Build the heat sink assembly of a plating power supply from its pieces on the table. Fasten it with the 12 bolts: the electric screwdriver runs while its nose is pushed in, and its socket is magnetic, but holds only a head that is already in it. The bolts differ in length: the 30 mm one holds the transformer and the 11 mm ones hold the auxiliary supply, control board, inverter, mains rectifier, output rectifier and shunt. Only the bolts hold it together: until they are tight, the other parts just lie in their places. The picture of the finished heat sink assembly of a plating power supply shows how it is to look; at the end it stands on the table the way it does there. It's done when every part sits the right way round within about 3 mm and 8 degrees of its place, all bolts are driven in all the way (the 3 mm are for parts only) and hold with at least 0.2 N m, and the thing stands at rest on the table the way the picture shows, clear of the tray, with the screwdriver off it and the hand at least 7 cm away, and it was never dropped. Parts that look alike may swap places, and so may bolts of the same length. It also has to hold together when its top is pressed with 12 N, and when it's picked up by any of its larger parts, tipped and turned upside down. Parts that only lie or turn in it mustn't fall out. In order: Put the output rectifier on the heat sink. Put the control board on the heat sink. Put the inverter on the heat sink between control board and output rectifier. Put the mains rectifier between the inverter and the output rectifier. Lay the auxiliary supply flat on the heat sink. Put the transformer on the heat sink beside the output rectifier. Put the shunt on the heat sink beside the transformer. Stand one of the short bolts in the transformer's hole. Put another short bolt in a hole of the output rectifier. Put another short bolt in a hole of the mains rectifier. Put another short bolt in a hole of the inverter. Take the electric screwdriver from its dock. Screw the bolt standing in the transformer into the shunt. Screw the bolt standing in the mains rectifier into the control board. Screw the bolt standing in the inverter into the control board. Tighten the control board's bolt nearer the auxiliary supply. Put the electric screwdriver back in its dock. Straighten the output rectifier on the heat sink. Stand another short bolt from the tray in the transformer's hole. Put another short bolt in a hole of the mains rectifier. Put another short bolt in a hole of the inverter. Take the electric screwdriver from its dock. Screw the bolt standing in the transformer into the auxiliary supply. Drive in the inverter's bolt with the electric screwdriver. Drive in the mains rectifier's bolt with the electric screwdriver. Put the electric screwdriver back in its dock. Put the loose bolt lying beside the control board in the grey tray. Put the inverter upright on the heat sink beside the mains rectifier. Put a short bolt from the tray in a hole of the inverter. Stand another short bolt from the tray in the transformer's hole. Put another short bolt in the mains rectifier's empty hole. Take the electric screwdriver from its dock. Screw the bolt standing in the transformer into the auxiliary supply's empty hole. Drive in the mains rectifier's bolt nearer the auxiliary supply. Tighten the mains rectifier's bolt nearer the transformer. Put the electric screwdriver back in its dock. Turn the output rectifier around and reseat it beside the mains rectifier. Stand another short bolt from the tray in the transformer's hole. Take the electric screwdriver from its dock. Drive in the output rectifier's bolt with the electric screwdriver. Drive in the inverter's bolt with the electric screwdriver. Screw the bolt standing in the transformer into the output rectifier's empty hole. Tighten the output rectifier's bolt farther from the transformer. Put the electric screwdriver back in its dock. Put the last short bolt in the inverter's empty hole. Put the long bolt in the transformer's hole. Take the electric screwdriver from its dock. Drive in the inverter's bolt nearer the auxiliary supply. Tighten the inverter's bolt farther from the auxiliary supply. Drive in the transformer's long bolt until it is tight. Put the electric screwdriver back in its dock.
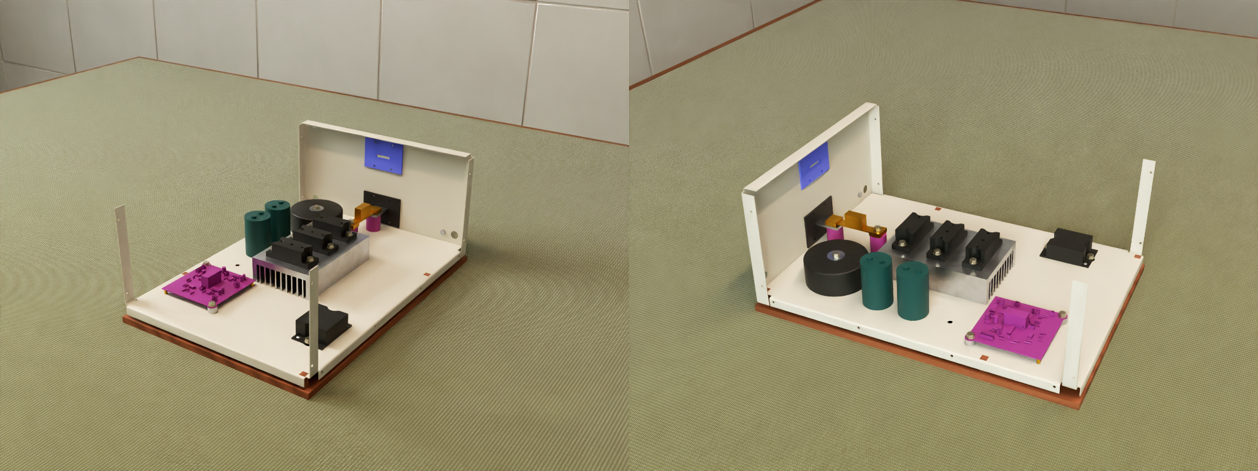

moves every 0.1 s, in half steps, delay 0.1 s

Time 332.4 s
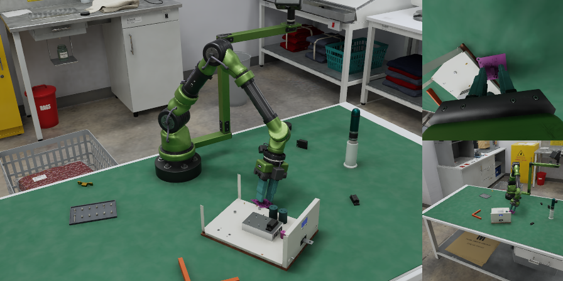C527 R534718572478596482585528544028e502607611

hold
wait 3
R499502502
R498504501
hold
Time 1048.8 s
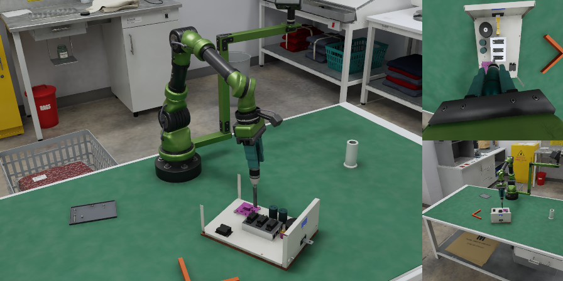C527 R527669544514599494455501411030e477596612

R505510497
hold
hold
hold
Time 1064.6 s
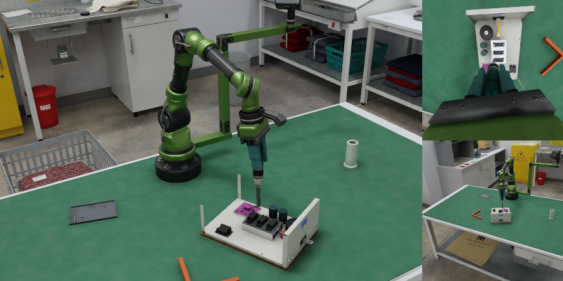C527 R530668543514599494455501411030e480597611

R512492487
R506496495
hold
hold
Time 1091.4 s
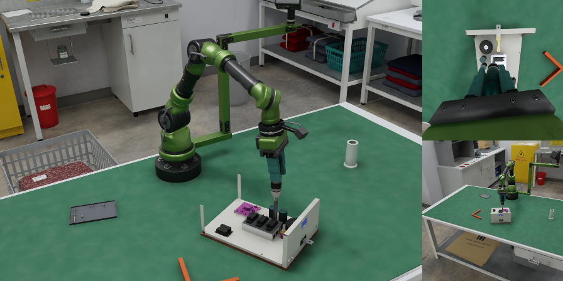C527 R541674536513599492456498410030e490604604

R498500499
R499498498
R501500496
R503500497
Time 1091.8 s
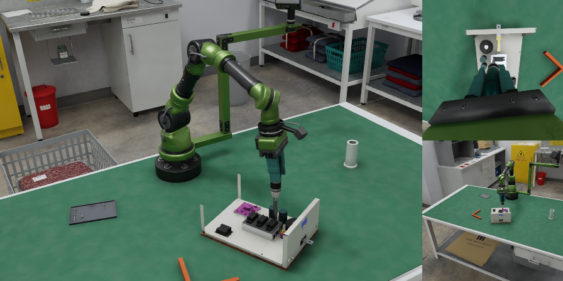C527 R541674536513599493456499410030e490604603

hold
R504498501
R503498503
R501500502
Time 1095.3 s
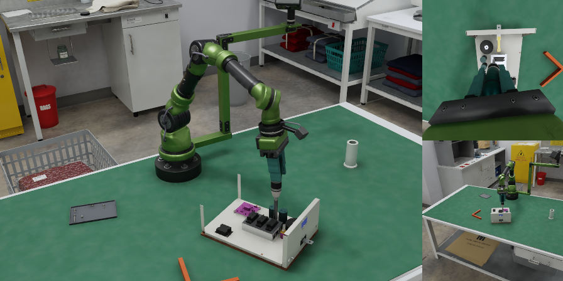C527 R541674535513599493456500410030e492604604

R498476499
R498476499
R498480501
R496482499502500501500
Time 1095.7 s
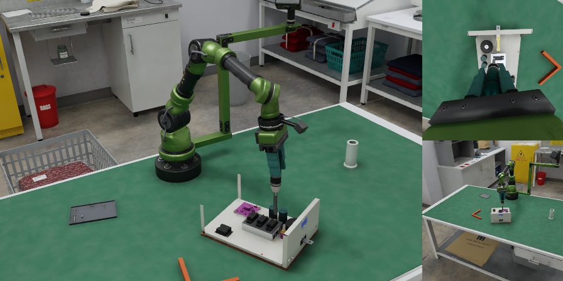C527 R541669535513599493456500410030e491604604

R496486499
R496488499
R498490501
hold
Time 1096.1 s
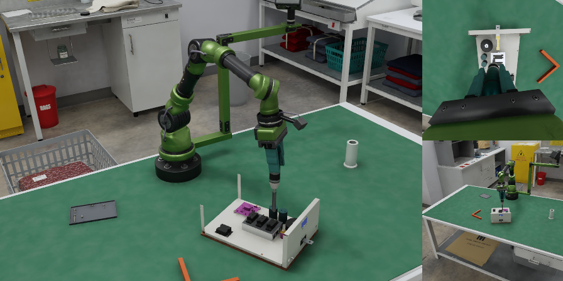C527 R540667535513599494456500410030e491603604

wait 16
R500500500
R502506501
R504514499
R506524500
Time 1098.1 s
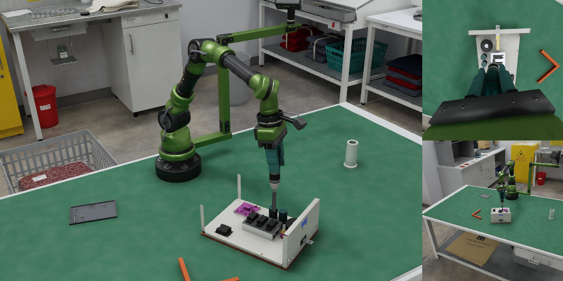C527 R540667535513599494456500410030e491603604

R507526498
R505518497
R502508499
hold
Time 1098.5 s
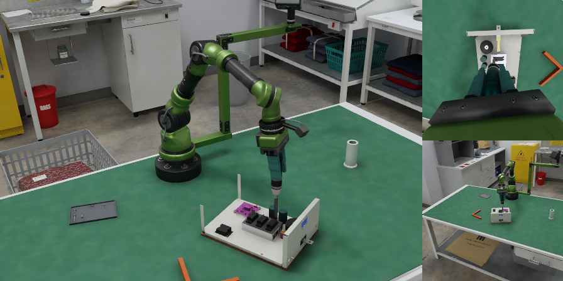C527 R541672535513599494456500410030e492604603

R500500500
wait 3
R500502500
R500504500
R500504500
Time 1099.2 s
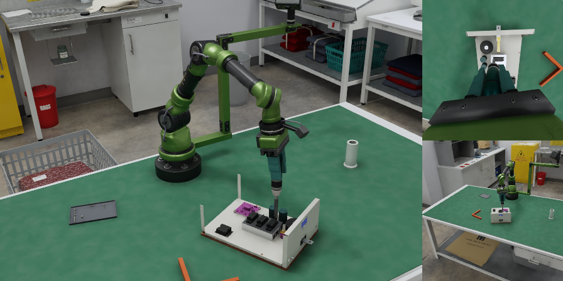C527 R542673535513599494456500410030e492604603

R500504500
R500504500
R500502500
hold
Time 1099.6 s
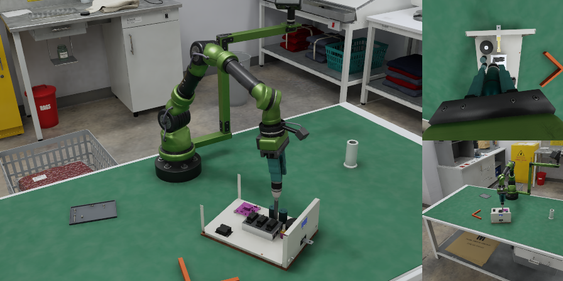C527 R542674535513599494456500410030e492605603

R500500500
hold
hold
hold
hold
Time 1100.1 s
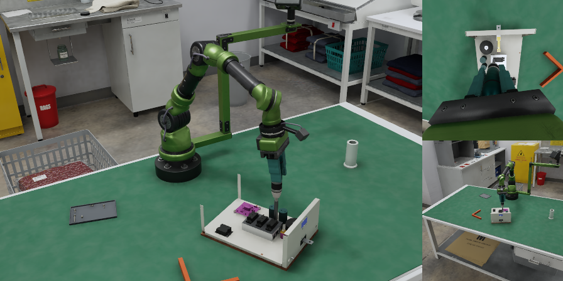C527 R542674535513599494456500410030e493605603

hold
hold
R498502499
R499506498
hold
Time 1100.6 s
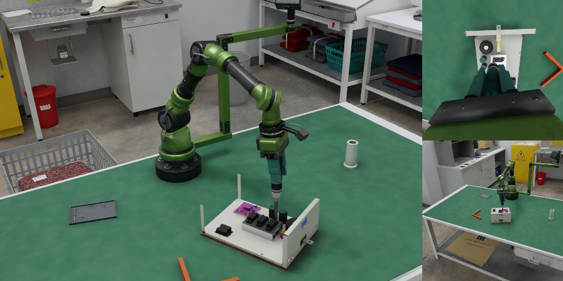C527 R541674535513599494456500410030e493605603

R500508500
R498508499501500498500
hold
hold
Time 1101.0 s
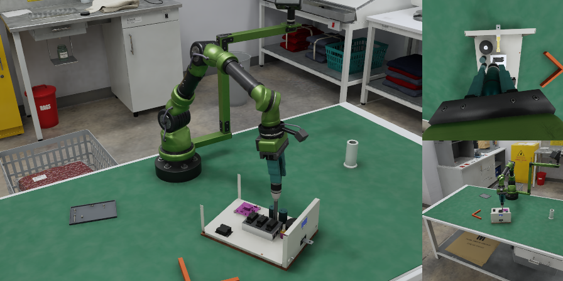C527 R541675534513599494456501410030e492605603

hold
R500502500
hold
hold
R500504500
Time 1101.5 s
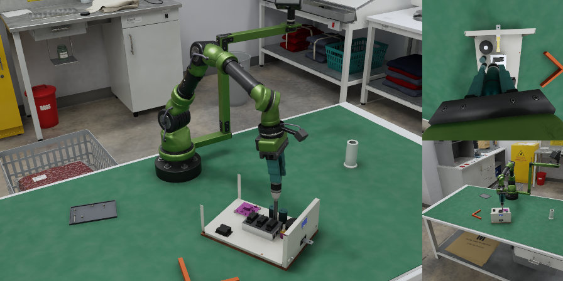C527 R541675534513599494456501410030e492605603

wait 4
R502504501
R504504501
hold
R504504501
hold
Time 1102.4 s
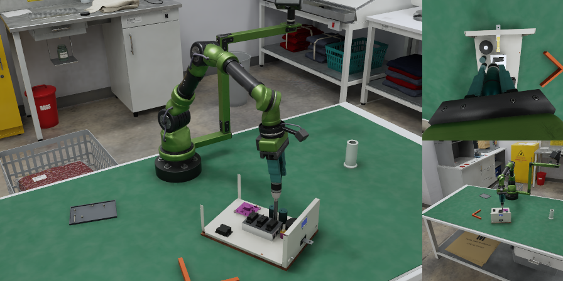C527 R541675534513599494456501410030e493605603

hold
hold
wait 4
R504504501501488498500
R503504503501472498500
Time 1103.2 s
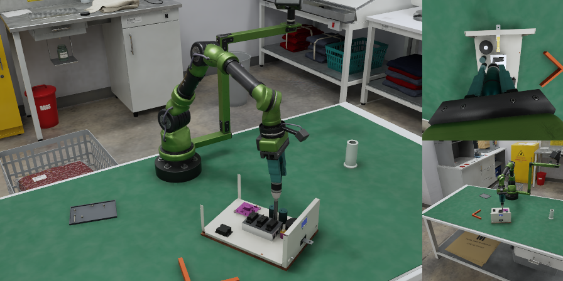C527 R541675534512599494457500410030e493605603

R505502504501462498500
R505502504501460498500
R505502506501460498500
R505502506501460498500
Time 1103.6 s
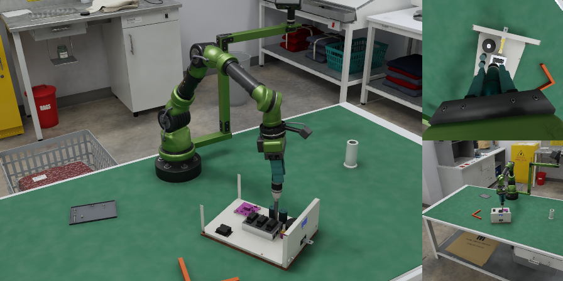C527 R542675535513599498482500402030e492606601

R503502505501460498500
R503502505501460498500
R501502504501462498500
R501502504501462498500
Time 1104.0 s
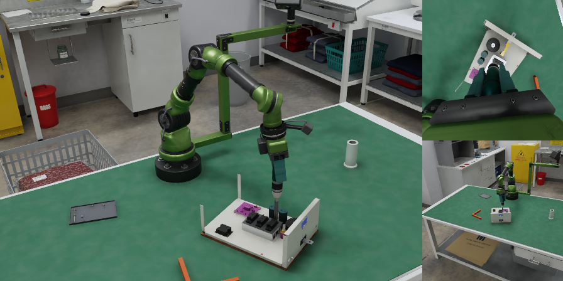C527 R542674536513599502511500401030e491606599

R502502501502460499500
R502502501502460499500
R501502504501462498500
R501502504501464498500
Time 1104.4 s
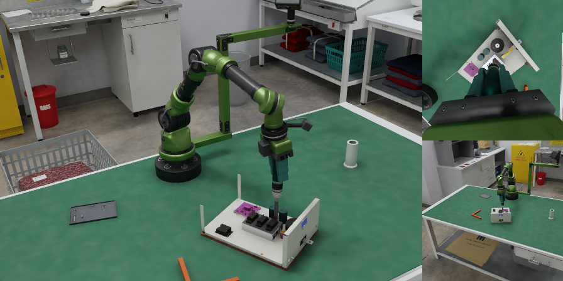C527 R542674537512599506539501408030e491607597

R501502502501474498500
hold
hold
hold
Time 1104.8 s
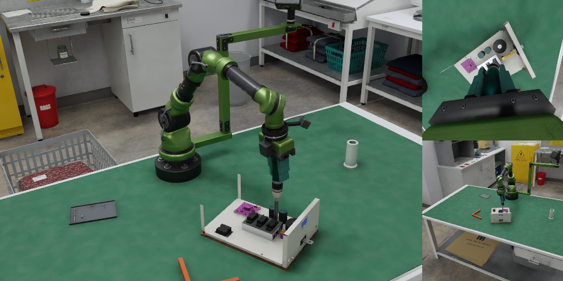C527 R542674537511599507553501415030e491608596

hold
hold
Re507500504
hold
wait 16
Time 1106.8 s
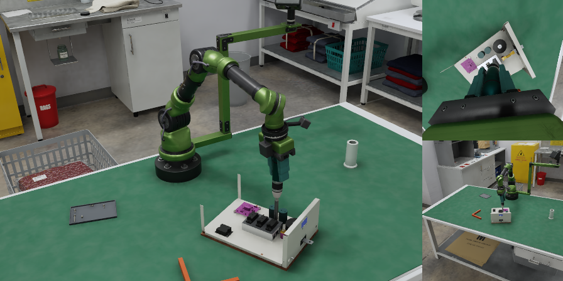C527 R542674537511599507553501415030e492608596

hold
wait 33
R502500501
R502498501
R502490501
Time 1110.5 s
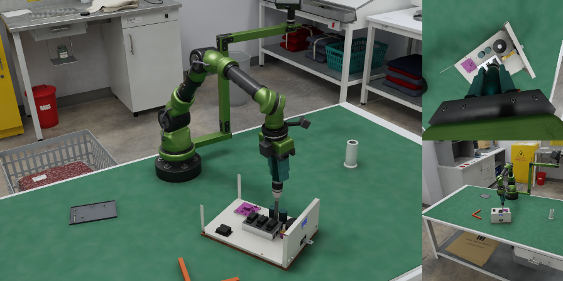C527 R542674537511599507553501415030e492608596

R500484500
R499478498
R499478498500502500500
R497484495500508500500
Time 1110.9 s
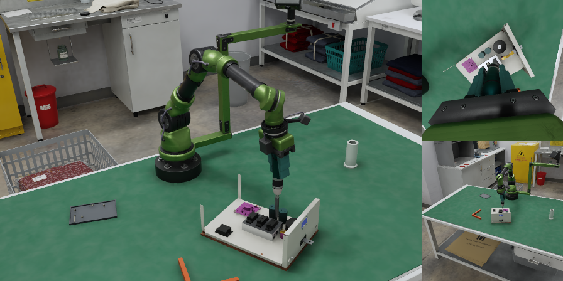C527 R542671537512599508552501415030e492608596

R496492493500516500500
R491496489501524498500
R489500488499530498500
R488502486498536499500
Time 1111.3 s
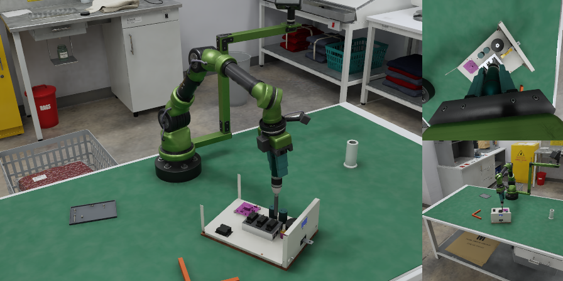C527 R541670535513599506540500408030e491607597

R493500483500538500500
R489498482500536500500
R491500483500536500500
R489500486498538499500
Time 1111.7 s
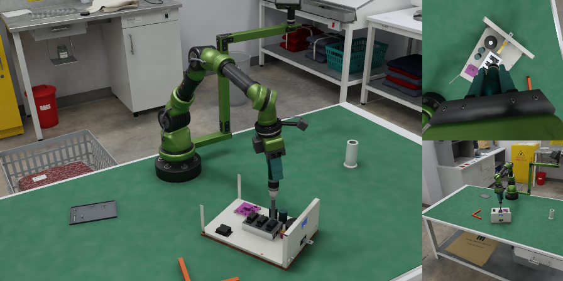C527 R539670532515599502514500401030e491607597

R490502484500536500500
R491500483500536500500
R491500483500538500500
R489500486498538499500
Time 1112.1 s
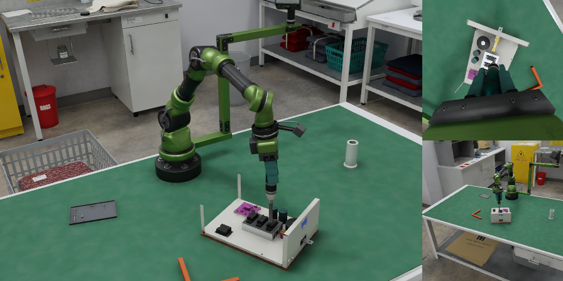C527 R537671528515599498486500401030e492607598

R487502488499536498500
R489504488499532498500
R491508489500526500500
R496514493500518500500
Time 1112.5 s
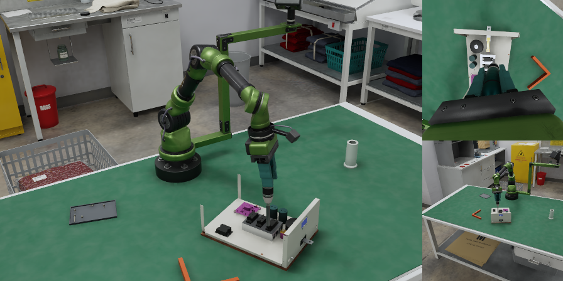C527 R534672525515599493462500408030e492606599

R497518497
R499516498500502500500
R498512499
R498506499
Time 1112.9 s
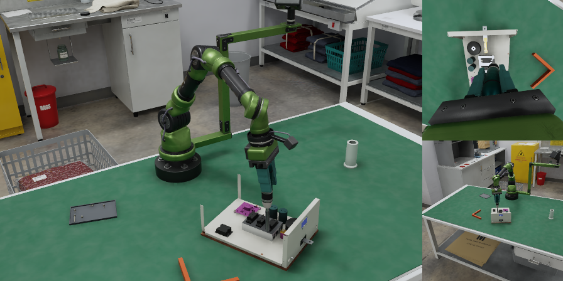C527 R534676524515599493456500410030e492607598

hold
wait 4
R499500502
hold
hold
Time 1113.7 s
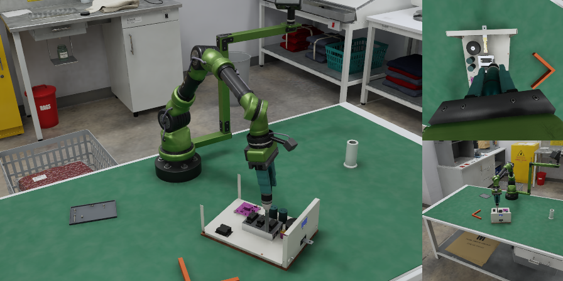C527 R534677525515599493456500410030e492607598

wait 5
R501498502
hold
R503498503
R503498503
R503498505
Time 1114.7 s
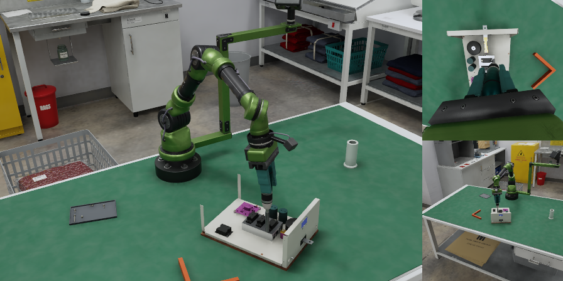C527 R534677525515599493456500410030e493607599

R503498505
hold
R503498503
R503498503
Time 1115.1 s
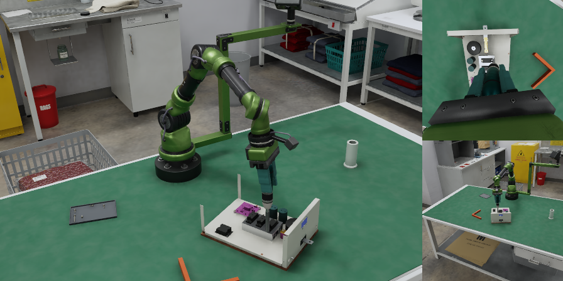C527 R534676525514599492456498410030e493606599

hold
hold
hold
hold
hold
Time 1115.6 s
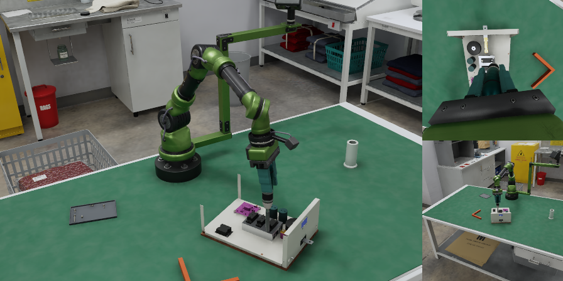C527 R534676525514599491456498410030e493606600

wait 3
R501498502
R500498500
R499496498
R497492497
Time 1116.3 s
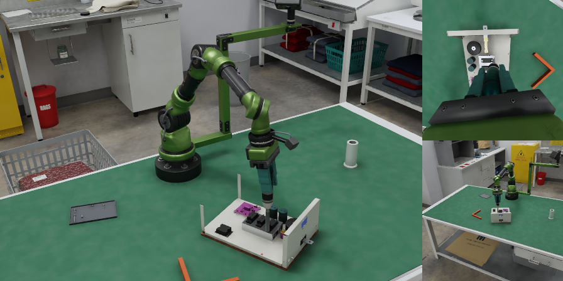C527 R534676525514599492456498410030e493607599

R497482497
R495474496
R498470499
R501472504
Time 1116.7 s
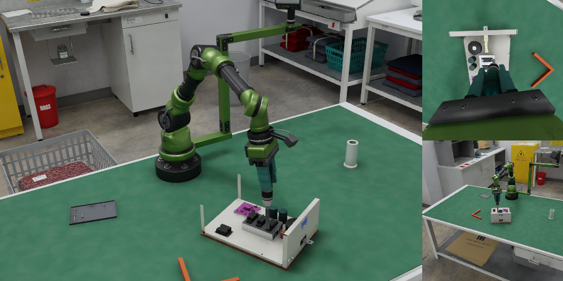C527 R534673525515599493456500410030e492607599

R507478517
R518482530499502502500
R525486541501502502500
R525486543
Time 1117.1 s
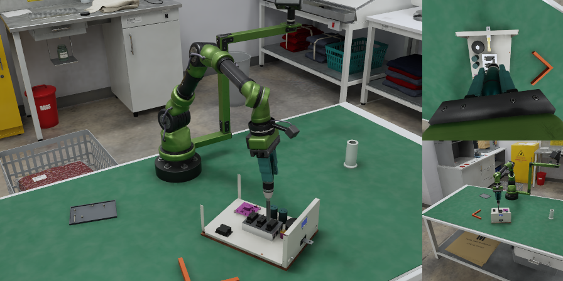C527 R535669528514599492456499410030e492605602

R519490535
R510494522
R503498509
R501498502
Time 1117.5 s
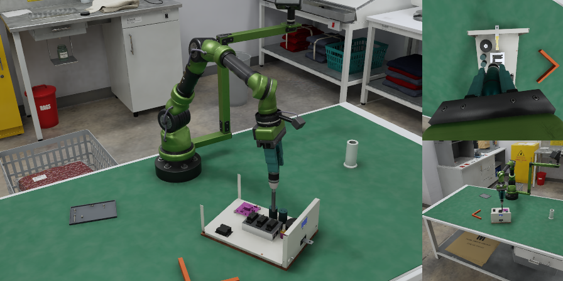C527 R539667535514599493455500410030e491603606

hold
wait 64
R501500498
R502504499
R504512499
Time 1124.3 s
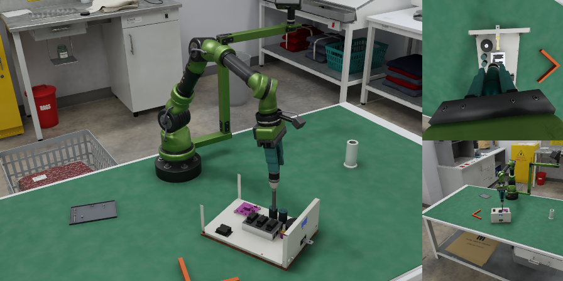C527 R540667536514599493456500410030e491603606

R507520498
R509522498
R506518500
R504512499
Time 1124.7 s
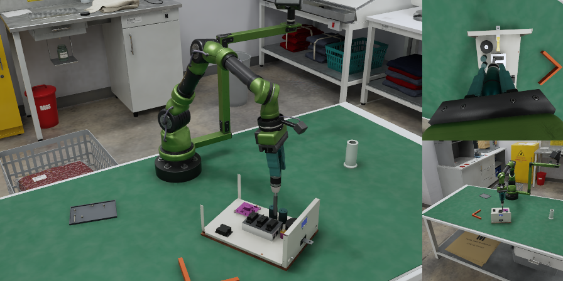C527 R541671535514599493456500410030e493604605

hold
hold
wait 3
R499498502
R497498503
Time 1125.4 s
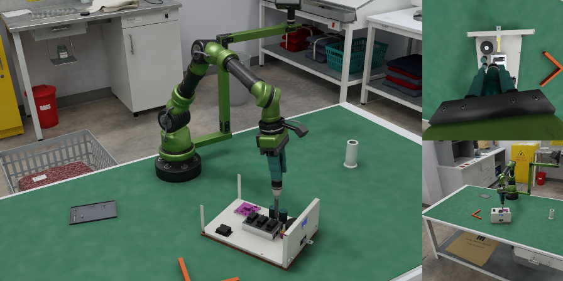C527 R542672535514599493456500410030e493604605

hold
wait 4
R500500500
R500502500
R500506500
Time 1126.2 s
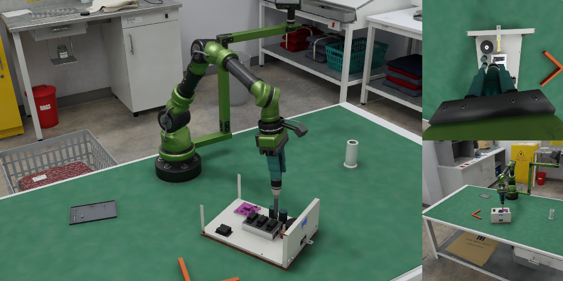C527 R541672536514599493456500410030e493604605

R500506500
R499504502
R499502502
R500502500
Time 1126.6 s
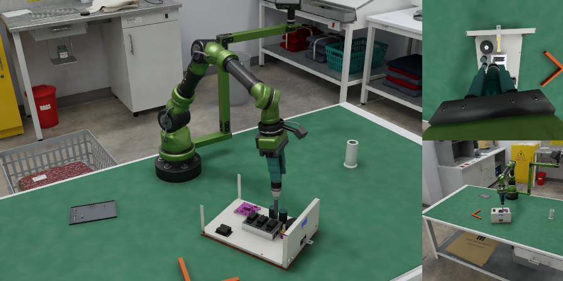C527 R541674536514599493456500410030e493604605

hold
hold
R500498500
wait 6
R502500501
R501500502
R501500502
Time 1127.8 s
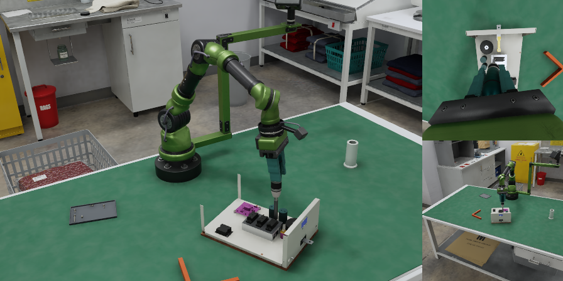C527 R541674536514599493455500410030e493604605

R501500502
hold
R501500502
hold
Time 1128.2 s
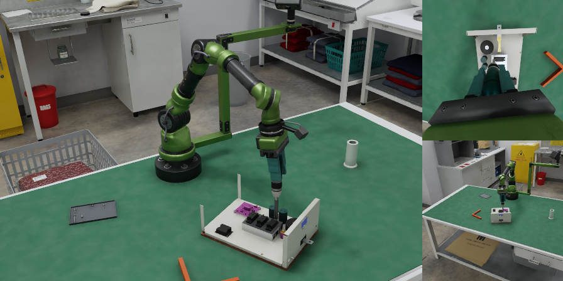C527 R542674536513599493456500410030e493604605

R501500502
hold
R502500501
hold
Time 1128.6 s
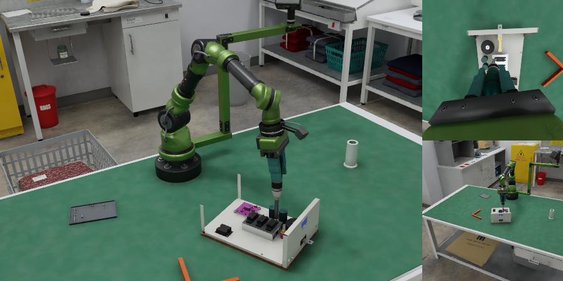C527 R542675536514599493456500410030e493604605

hold
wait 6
R500494500
R500490500
R500484500
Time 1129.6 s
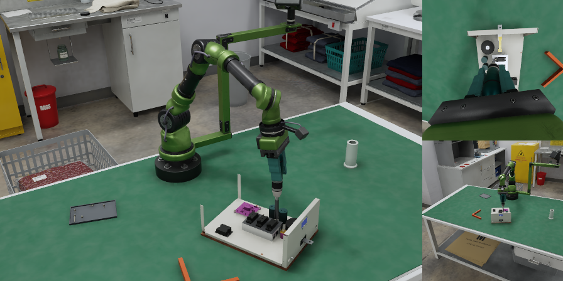C527 R542674536514599493456500410030e493604605

R499480502
R498476501
R496474499
R494476498
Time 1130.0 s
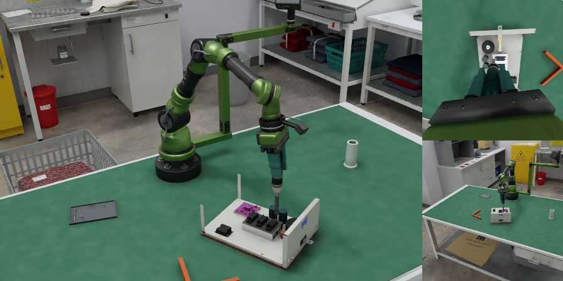C527 R542671537514599493456500410030e493604606

R490480497
R492484498499498502500
R494488498
hold
